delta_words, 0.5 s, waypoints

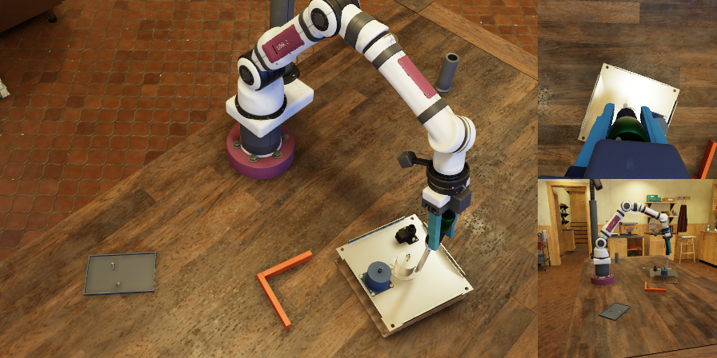R 338 908 564, 15 97 -18, -76 0 -65, 34. Camera 1880, 1 79 61, 100 -2 0

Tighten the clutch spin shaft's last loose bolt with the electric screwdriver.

R down 4 away 2 tipnear 1 tipright 1 close 10
